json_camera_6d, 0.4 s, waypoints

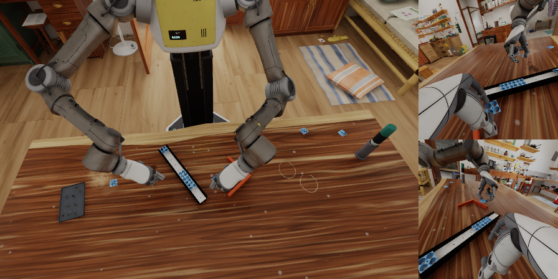R -215 133 871, 23 22 95, 87 40 -30, 24, tips 15 22 122, 17 78 124, 7 47 80, -11 43 71. L 36 158 843, -23 33 92, 69 -60 39, 11, tips 17 -31 122, 18 -69 124, 7 -48 72, -11 -45 64. Base. Camera 869, -2 -56 -83
{"right": {"position": [-0.215, 0.133, 0.871], "rotation": [0.443, -0.891, 0.098, 0.868, 0.399, -0.296], "gripper": 0.024, "thumb": [0.015, 0.022, 0.122], "index": [0.017, 0.078, 0.124], "middle": [0.007, 0.047, 0.080], "ring": [-0.011, 0.043, 0.071]}, "left": {"position": [0.036, 0.158, 0.843], "rotation": [-0.683, -0.724, 0.096, 0.695, -0.603, 0.391], "gripper": 0.011, "thumb": [0.017, -0.031, 0.122], "index": [0.018, -0.069, 0.124], "middle": [0.007, -0.048, 0.072], "ring": [-0.011, -0.045, 0.064]}, "base": [0.000, 0.000, 0.000]}

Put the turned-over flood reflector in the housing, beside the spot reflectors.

{"right": {"position": [-0.241, 0.132, 0.873], "rotation": [0.662, -0.749, -0.035, 0.667, 0.609, -0.430], "gripper": 0.024, "thumb": [0.016, 0.022, 0.122], "index": [0.017, 0.078, 0.124], "middle": [0.007, 0.047, 0.079], "ring": [-0.011, 0.043, 0.071]}, "left": {"position": [-0.037, 0.194, 0.842], "rotation": [-0.596, -0.789, 0.150, 0.779, -0.523, 0.347], "gripper": 0.000, "thumb": [0.017, -0.035, 0.121], "index": [0.019, -0.066, 0.123], "middle": [0.007, -0.048, 0.072], "ring": [-0.011, -0.044, 0.064]}, "base": [0.000, 0.000, 0.000]}
